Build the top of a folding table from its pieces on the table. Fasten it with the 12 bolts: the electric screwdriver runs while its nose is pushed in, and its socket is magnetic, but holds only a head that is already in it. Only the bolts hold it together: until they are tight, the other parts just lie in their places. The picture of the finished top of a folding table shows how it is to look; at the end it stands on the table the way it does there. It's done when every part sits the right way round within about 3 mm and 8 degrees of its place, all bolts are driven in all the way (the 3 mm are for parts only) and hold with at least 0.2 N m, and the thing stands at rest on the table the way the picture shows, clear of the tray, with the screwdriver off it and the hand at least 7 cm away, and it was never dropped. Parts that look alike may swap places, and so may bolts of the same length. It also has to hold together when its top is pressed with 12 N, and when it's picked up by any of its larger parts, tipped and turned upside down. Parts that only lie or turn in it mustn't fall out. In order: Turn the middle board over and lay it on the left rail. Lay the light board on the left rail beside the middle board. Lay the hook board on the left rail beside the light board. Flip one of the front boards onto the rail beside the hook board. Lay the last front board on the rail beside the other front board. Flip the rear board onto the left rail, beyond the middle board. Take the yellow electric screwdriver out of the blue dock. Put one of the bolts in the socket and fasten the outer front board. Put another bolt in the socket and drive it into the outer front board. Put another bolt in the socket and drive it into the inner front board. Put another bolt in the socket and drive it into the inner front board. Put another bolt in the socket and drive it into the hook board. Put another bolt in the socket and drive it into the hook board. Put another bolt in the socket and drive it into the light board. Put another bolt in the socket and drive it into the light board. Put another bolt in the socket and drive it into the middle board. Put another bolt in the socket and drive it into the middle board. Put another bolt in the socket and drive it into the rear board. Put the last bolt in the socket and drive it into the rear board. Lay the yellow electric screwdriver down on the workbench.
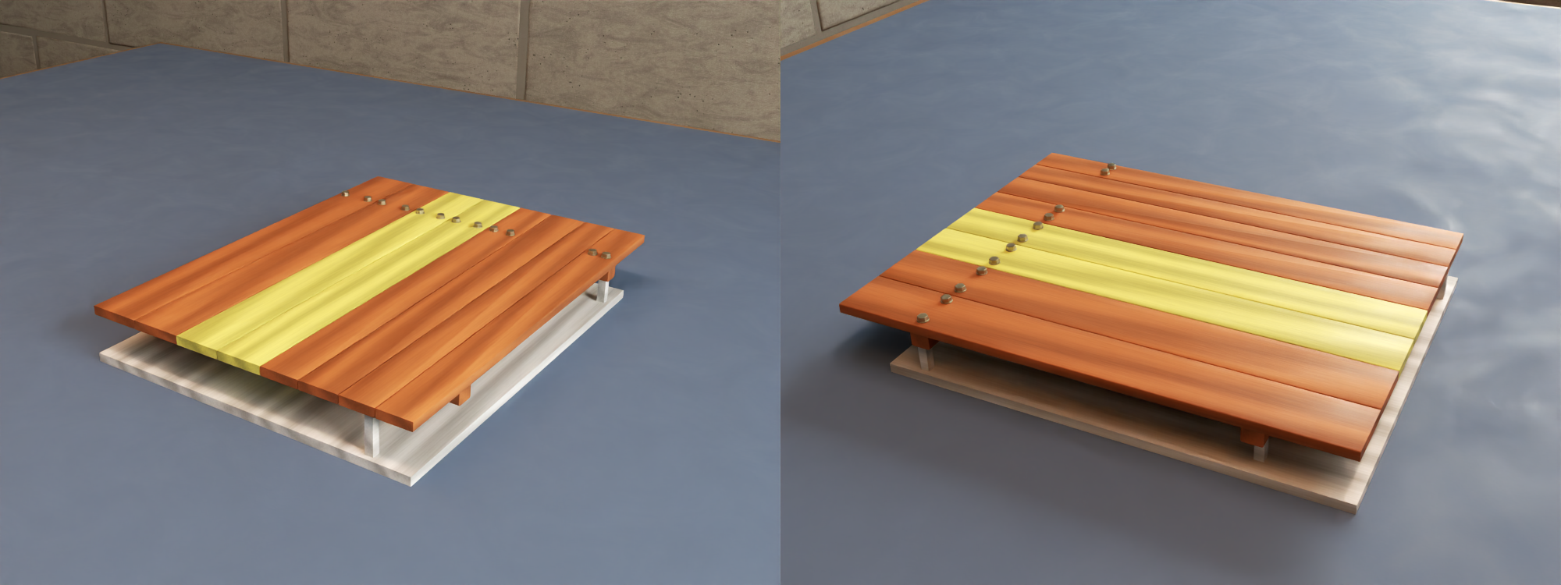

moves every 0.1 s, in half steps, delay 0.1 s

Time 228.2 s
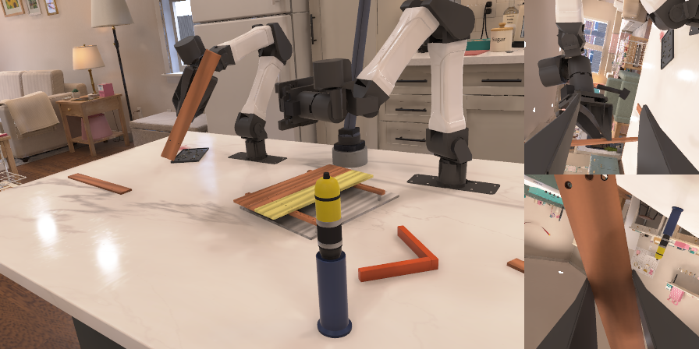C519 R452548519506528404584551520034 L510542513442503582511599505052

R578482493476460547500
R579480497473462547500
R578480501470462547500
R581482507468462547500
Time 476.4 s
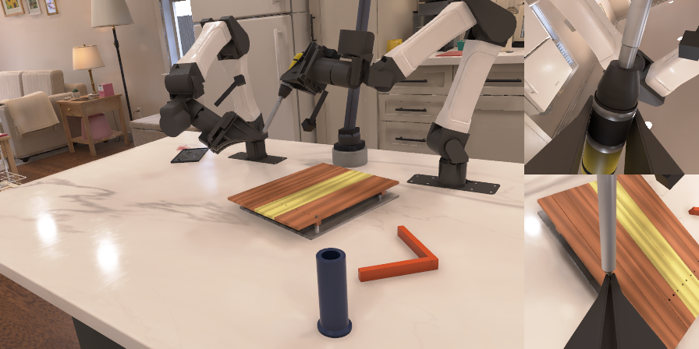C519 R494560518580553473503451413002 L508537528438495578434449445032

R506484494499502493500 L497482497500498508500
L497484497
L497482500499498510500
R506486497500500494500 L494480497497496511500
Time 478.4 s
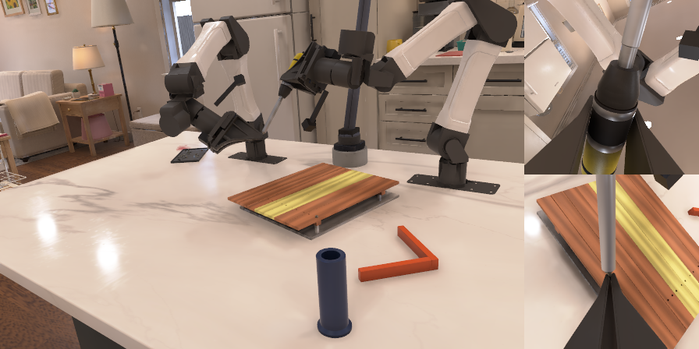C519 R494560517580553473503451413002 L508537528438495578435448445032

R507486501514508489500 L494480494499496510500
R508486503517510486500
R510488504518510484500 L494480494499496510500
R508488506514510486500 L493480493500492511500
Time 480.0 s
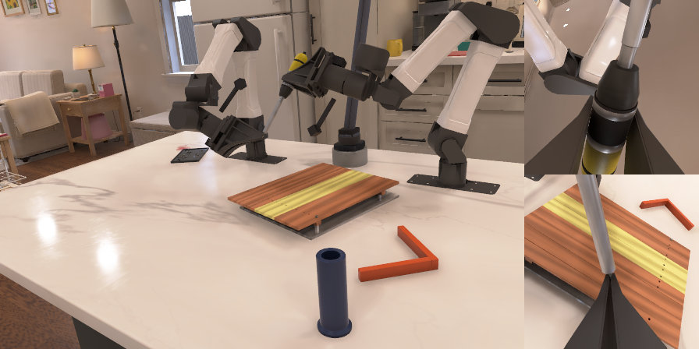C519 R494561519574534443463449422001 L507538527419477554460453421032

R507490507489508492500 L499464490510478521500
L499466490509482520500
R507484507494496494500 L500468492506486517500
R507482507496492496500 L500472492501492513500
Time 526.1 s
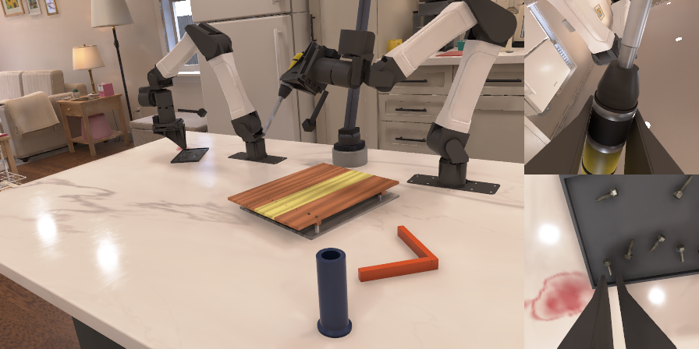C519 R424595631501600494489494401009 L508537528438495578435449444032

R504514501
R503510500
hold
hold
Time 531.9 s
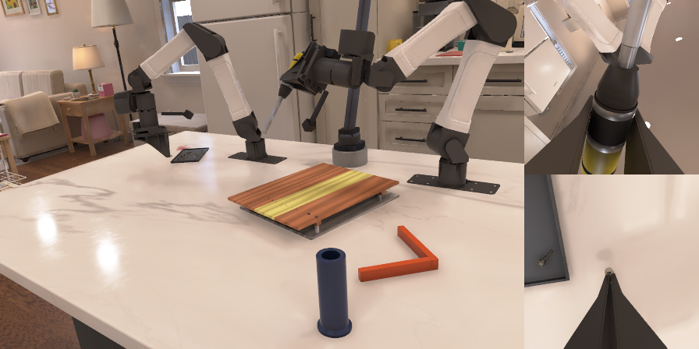C519 R419589588508595470502470405002 L508537528438495578435449444032

R534486387483490483500
R541484388484490482500
R545482390484490482500
R554482392486490480500
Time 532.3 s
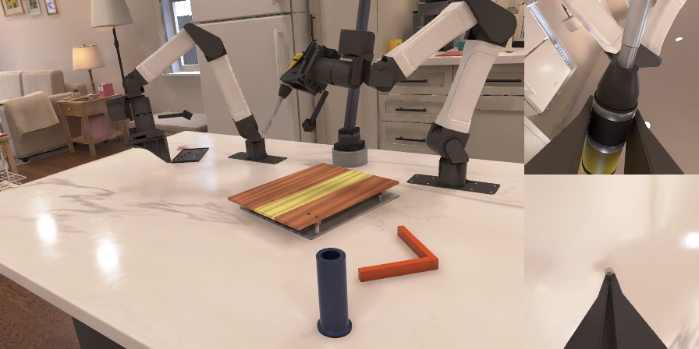C519 R426586566520590461505459409002 L508537528438495578434449444032

R561482397489490477500
R569480402491490477500
R575478408493488476500
R579476415493488476500
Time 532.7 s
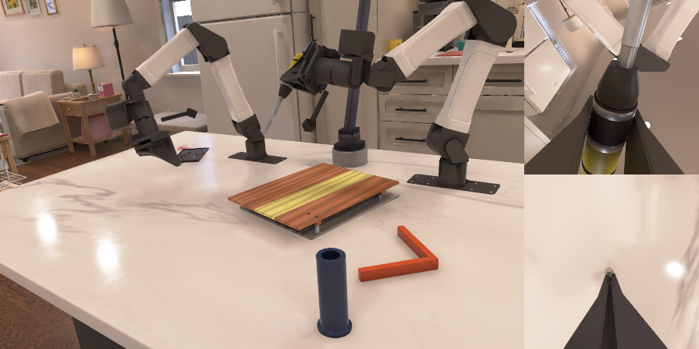C519 R437583545534583456506451413002 L508537528438495578434449444032

R585472421494488475500
R586472428496488473500
R590474435499488470500
R593472441501488470500
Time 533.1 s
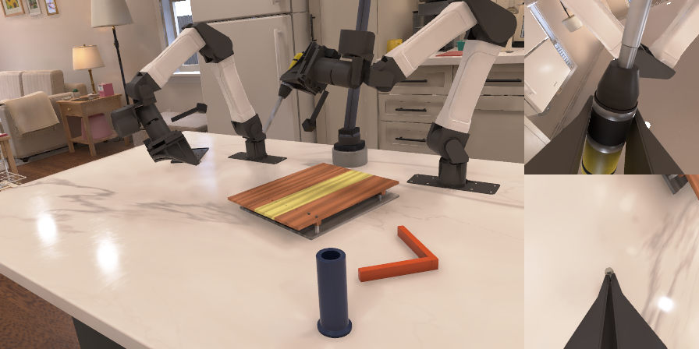C519 R454578530551574457505447415002 L508537528438495578434449444032

R598470445503486472500
R600468453504486473500
R602468460507486473500
R599466469507488476500
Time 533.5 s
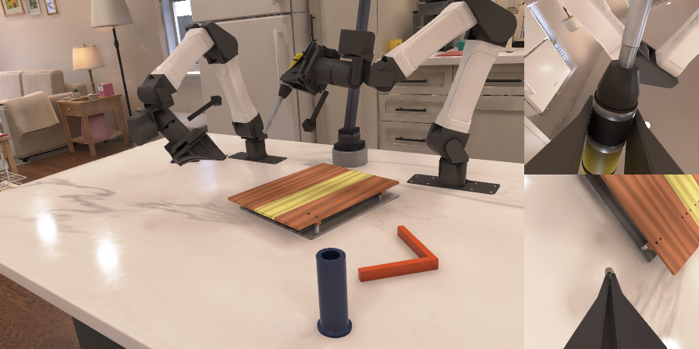C519 R473572520568564464504447415002 L508537528438495578434449444032

R589466479507490479500
R574466489506492483500
R557468497506494489500
R540472503504498493500
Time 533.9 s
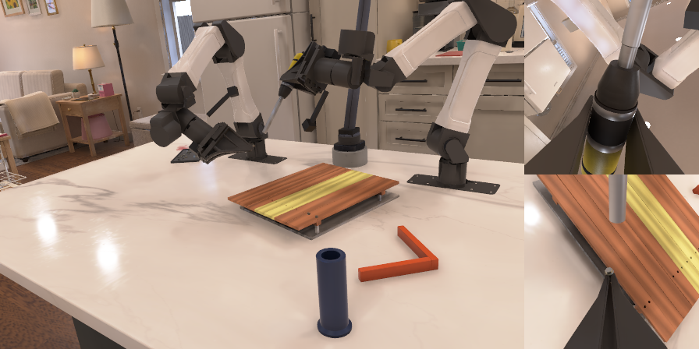C519 R489566516578556472504451413002 L508537528438495578434449444032

R525478506
hold
R506492503500500497500
hold
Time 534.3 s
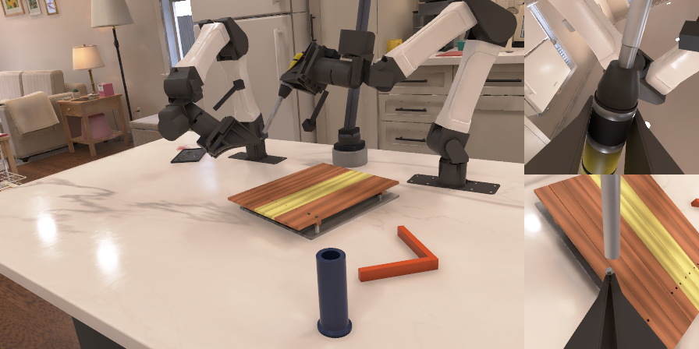C519 R493563517579555473503452412002 L508537528438495578434449444032

hold
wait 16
R506494503500500500500
R507490504
R507488504
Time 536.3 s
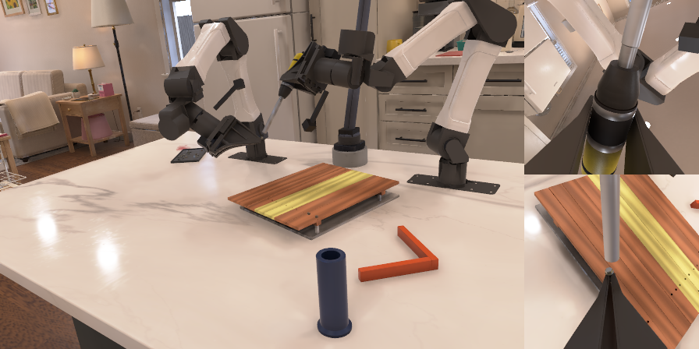C519 R494562517579554473503452412002 L508537528438495578434449444032

R506490503
R506492503
hold
hold
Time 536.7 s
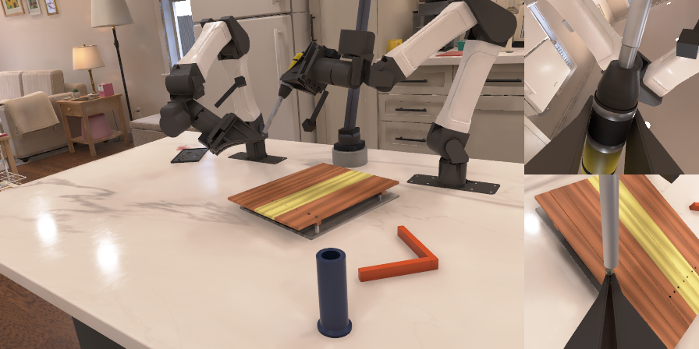C519 R494561517579554473503451413002 L508537528438495578434449444032

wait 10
R503494503
R504492504500500500500
R507492504
R507492504
R507490504501500499500 L496464499497496517500
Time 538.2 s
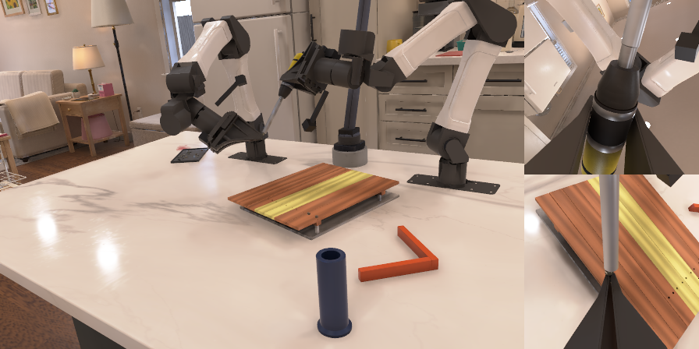C519 R494560517579555472503451413002 L508537528438495578434449444032

R510488504501500496500 L494470497497496514500
R510488501500500494500 L496474496
R508486497500500494500 L496476499497498511500
R507484496 L497478497499498510500
R508484494499500493500 L499480499
L497480500
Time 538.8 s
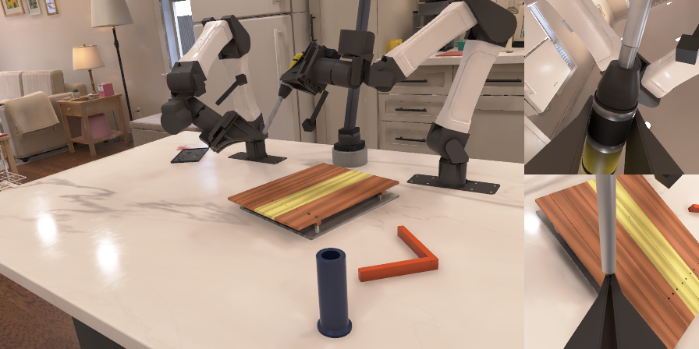C519 R495560517579554473503452413002 L508537528438495578434449444032

R508484497501500493500 L494478494499496510500
hold
hold
L496478499499498510500
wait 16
R508486500504502493500
R508486500507504493500 L494478494499496510500
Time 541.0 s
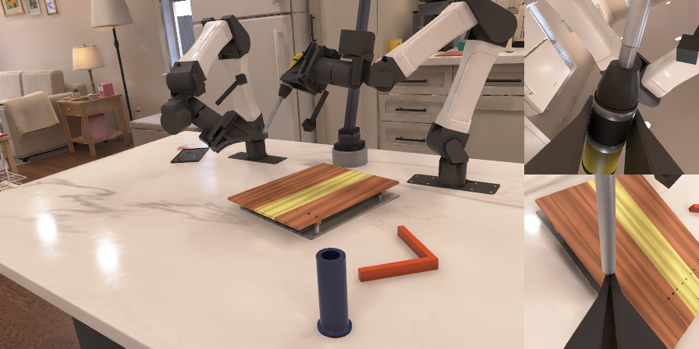C519 R495560517579555473503452412002 L508537528437495578435449444032

R510486501513508493500 L493478493
R510486504516510493500 L493480496499496510500
R508486506516510493500 L492480494
R510486507513510490500 L490480490500492511500
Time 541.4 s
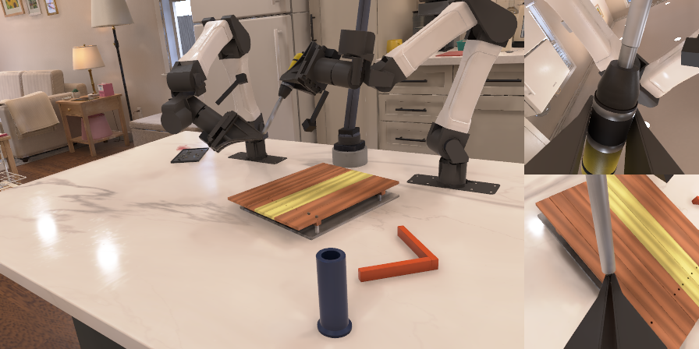C519 R495560517578556474499458409002 L508537528437495578435449444032

R510486507506512489500 L490478490503488514500
R510486504499516487500 L489476486504482516500
R510484504493518487500 L489472483506476520500
R508484506489518486500 L489470483507474521500
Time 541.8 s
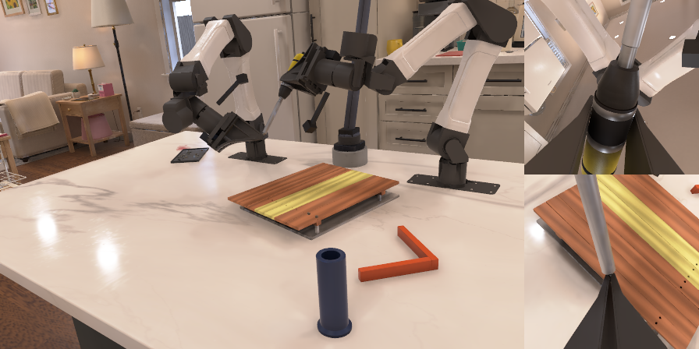C519 R495561518577556470491462408002 L508537528435492575437450440032

R508484506487518484500 L490468484509472523500
R508486506487516484500 L491466483509472523500
R508488506487516487500 L493464484509472523500
R508488506487516487500 L493462484509474523500
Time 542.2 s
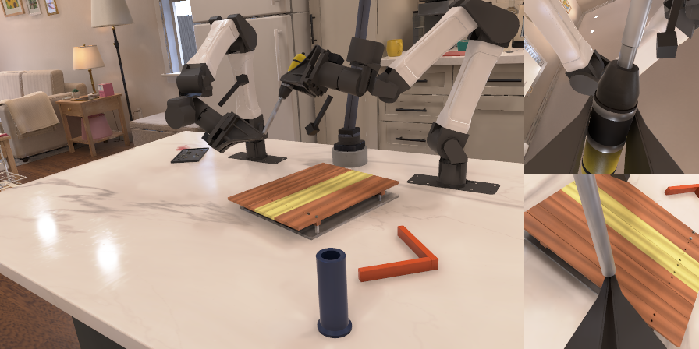C519 R495560518575549456478456413001 L507538527426485565448451430032

R507490507487516487500 L496462484510474521500
R507492507486516486500 L497462486511474523500
R507494507486516489500 L497462486511474523500
R507494507486514489500 L499462487511474523500
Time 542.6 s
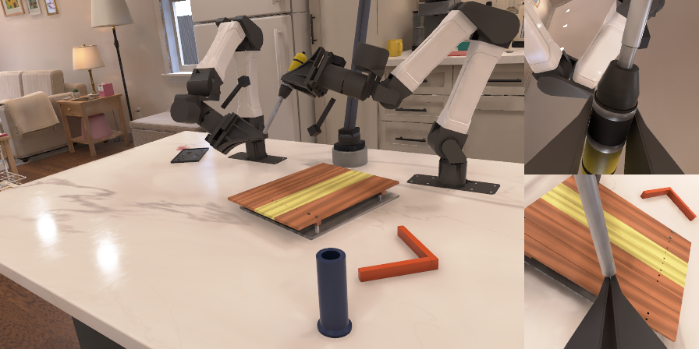C519 R495561518571541443465450421001 L506538526419478554460454421032

R507492507489510492500 L499462487510476521500
R507490507492504494500 L500464489509478520500
R507484507494498494500 L500466489
R506484506497492494500 L499470487
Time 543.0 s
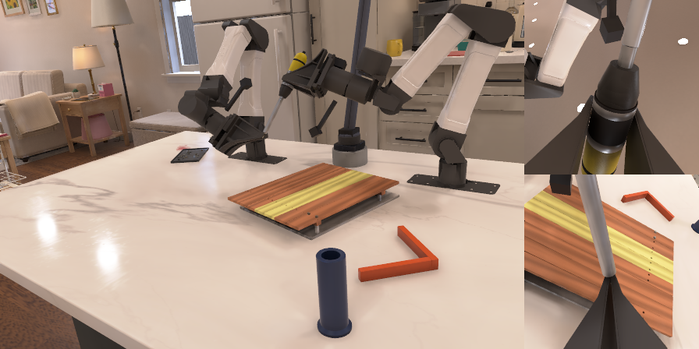C519 R495561519567535435456447427002 L506537526414471542472458414032

R507484504500490497500 L499474487500496511500
R504484501 L499474490497498508500
R500490500499494499500 L500472489496500507500
R499496499500498500500 L500468489497500508500
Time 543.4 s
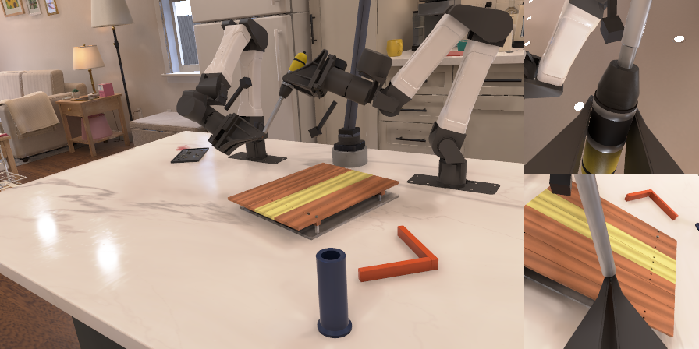C519 R495561519568537437459449425002 L506537526414470542473458414032

R497500497500500503500 L501458490499500516500
R493506496501502504500 L506446492500498520500
R493508496503502506500 L508434494500498525500
R492510497 L510426496500498528500
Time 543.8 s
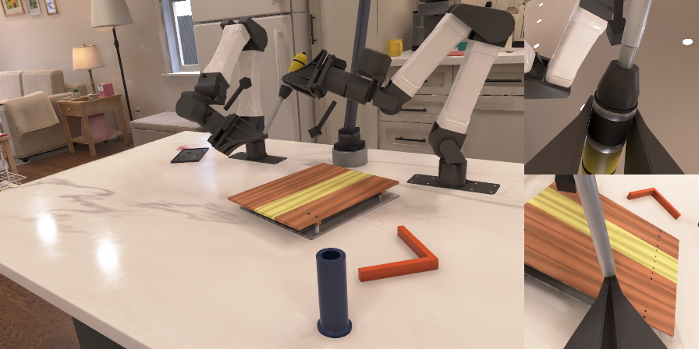C519 R495561519568538437459449424002 L506538526415472545470457415032

L511422494501498530500
L511420494501498530500
R492512497504504504500 L513420496
L511420494500498531500
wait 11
R492510497
R494508497503504503500 L511424497501498530500
R494508497503504503514 L510426496500498528500
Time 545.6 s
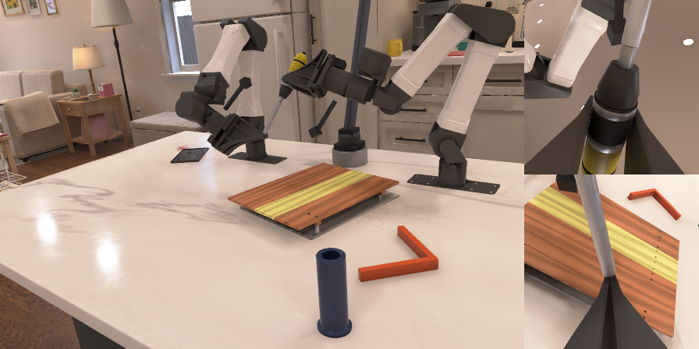C519 R495561519568538438460448424002 L506537526415472545469457415032

L510426493
hold
hold
hold
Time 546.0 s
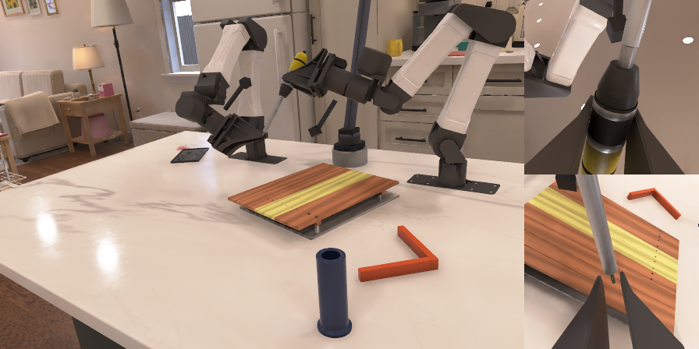C519 R495561519568538438459449424016 L506537526415472545470456415032

hold
hold
hold
hold
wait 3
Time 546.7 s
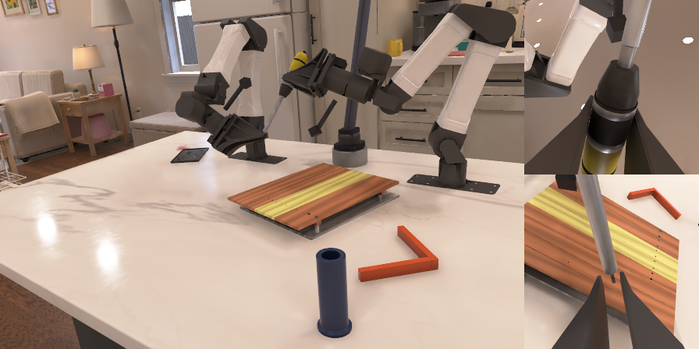C519 R495561519568538438459449424016 L506537526415472545470456415032

hold
hold
hold
hold
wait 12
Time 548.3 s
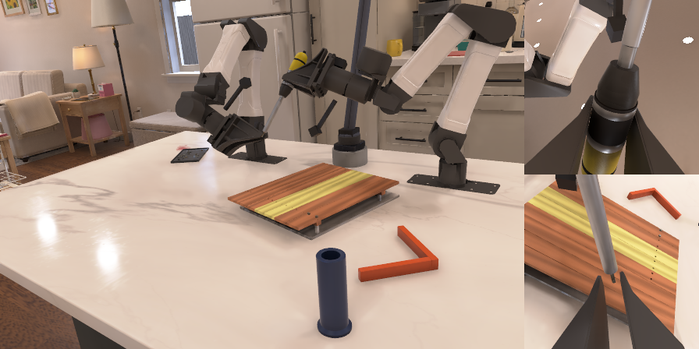C519 R495561519568538437459449424016 L506537526415472545470456415032

hold
hold
hold
hold
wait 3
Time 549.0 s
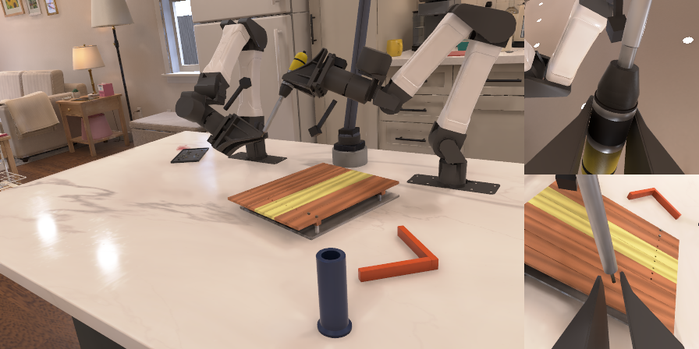C519 R495561519568538437459449424016 L506537526415472545470456415032

hold
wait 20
R494506500
R490506501501502501500 L511430497
R489508503 L513428499501498524500
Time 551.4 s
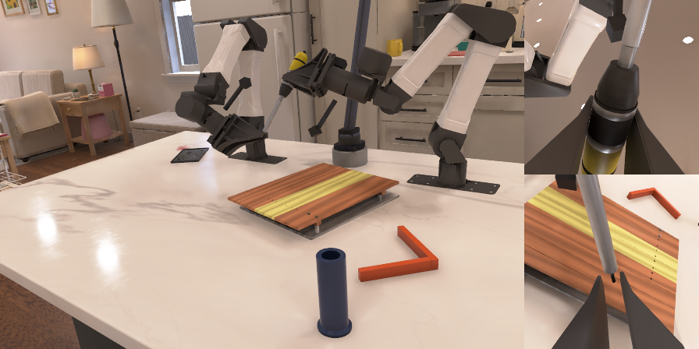C519 R494561519568538437459449425016 L506537526415471545470456415032

R489506503 L511430494
R487502501499500501500 L511436489503496520500
R487500499 L511442480503496514500
R492502494500498500500 L511446463504494510500
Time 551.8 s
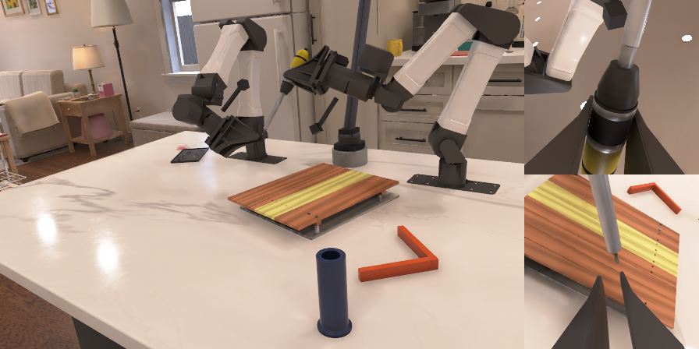C519 R492562519567539437459449425016 L507535525415471544471457415032

R497504489501496504495 L508456441506492506500
R504510476506494514500 L504466419507490499500
R513520462510490524497 L501474405508490494500
R521530445514484534500 L498478394510490493500
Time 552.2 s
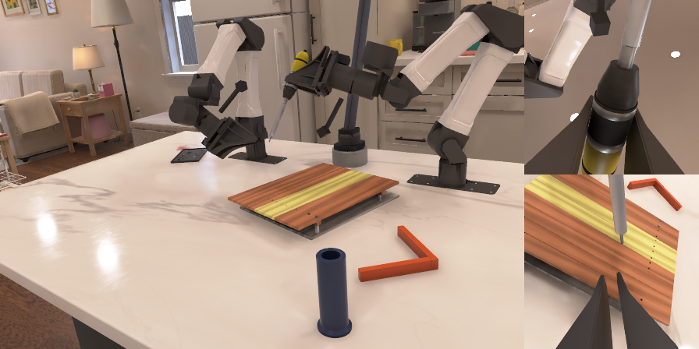C519 R492564517567543439463448423011 L508538515411479539470463412032

R528540432517482542500 L496474391511490492500
R541546422518480549500 L493468388513490493500
R549548419516478555500 L491468390513490493500
R555548419513476558500 L491470384513490496500
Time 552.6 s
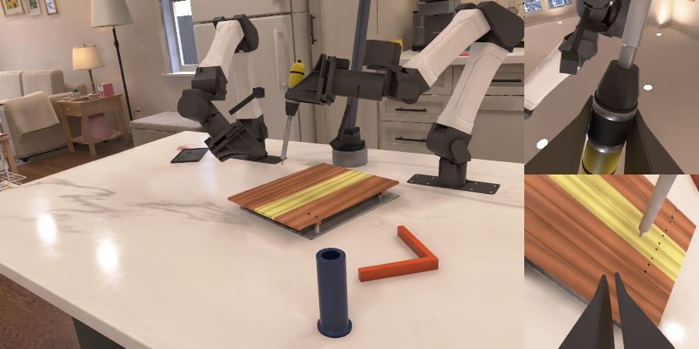C519 R497570504558566452487449415008 L507543494405493531471479407032

R558546425510476558500 L493470383513490496500
R558546433507480552500 L493470383513492499500
R554546446504482544500 L496472391511492500500
R544544462503486534500 L496480408506494503500
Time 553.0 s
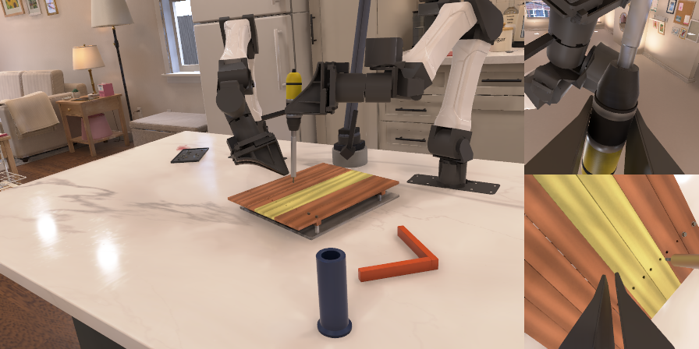C519 R508579488534587463518456412008 L506546472403502523477497403032

R534542475503490525500 L497484426501496504500
R520540491506494517500 L496488445500498506500
R507538504507496510500 L496486462497498508500
R499534513508498508500 L496484479493500510500
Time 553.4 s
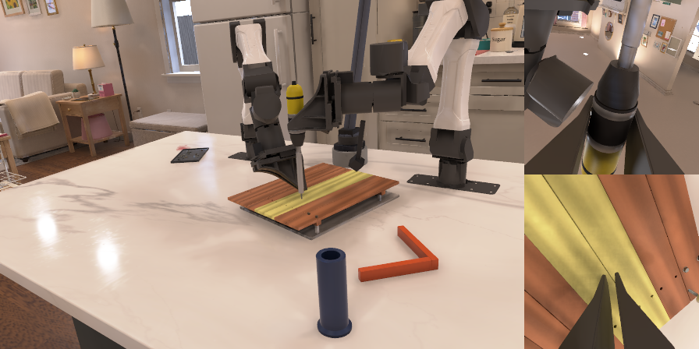C519 R515587483519592467532462413008 L506550458402506520481509402032

R493536516510498507500 L494478489
R490546521514498508500
R490554527517498511500
R487558530
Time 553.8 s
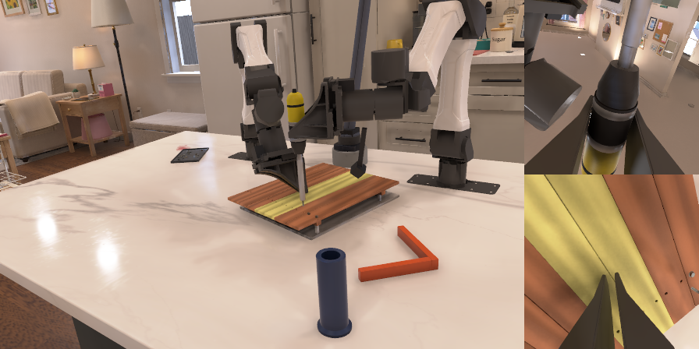C519 R515588483519593468533463413008 L506552455402506519482510402032

R487560533520498511500
R487562533
hold
hold
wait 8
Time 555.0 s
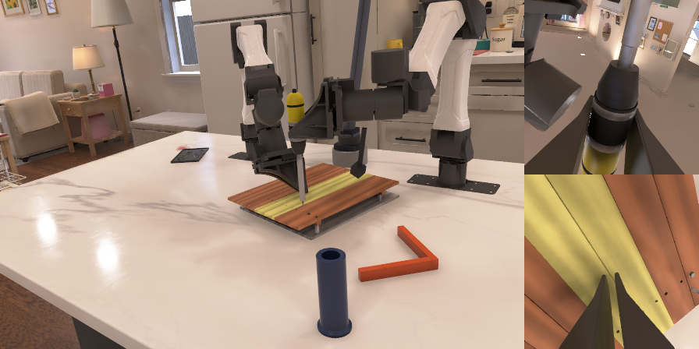C519 R515588483518593468533463413008 L506552455402506519482510402032

hold
hold
hold
hold
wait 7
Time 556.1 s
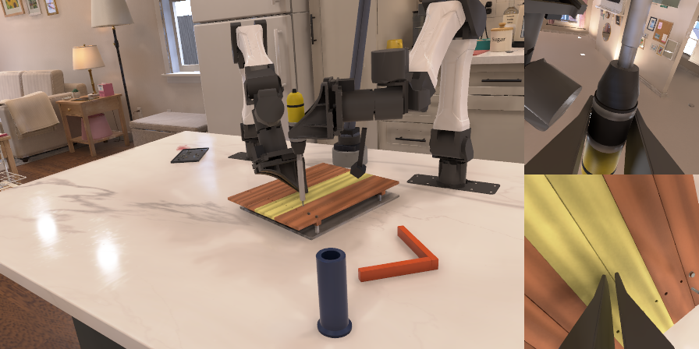C519 R515588483518593468533463413008 L506552455402506519482510402032

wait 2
L496472496
L494474494
L494476494489500511500
L496480496
L497480494
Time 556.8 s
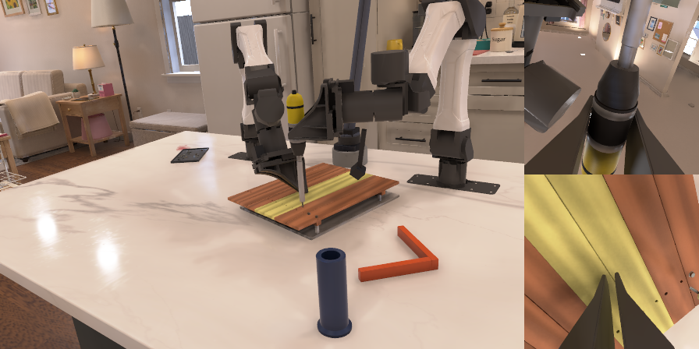C519 R515588483518593468533463413008 L506553456402506519481510402032

L496480496
hold
L496472493
hold
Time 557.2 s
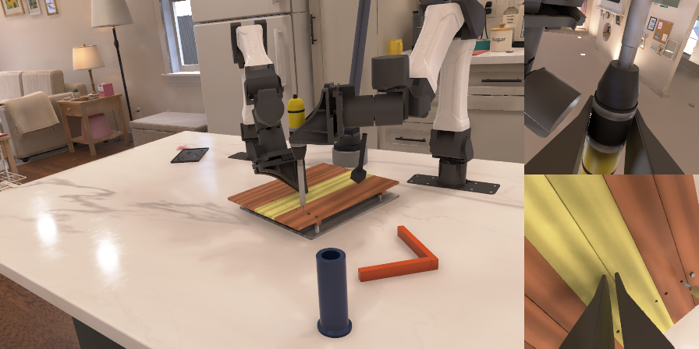C519 R515588483518593468533463413008 L506555456402506519482510402032

hold
hold
hold
hold
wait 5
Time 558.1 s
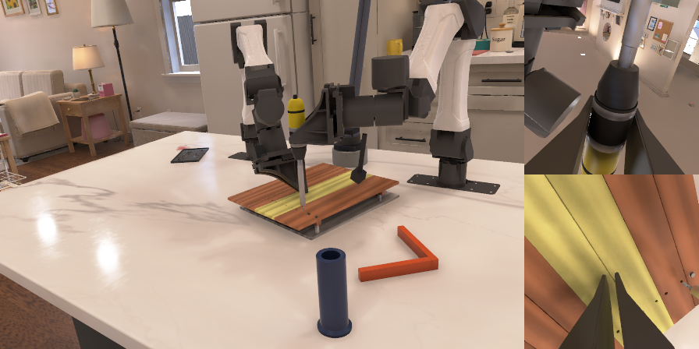C519 R515588483518593468533463413008 L506555456402506519482510402032

hold
hold
hold
hold
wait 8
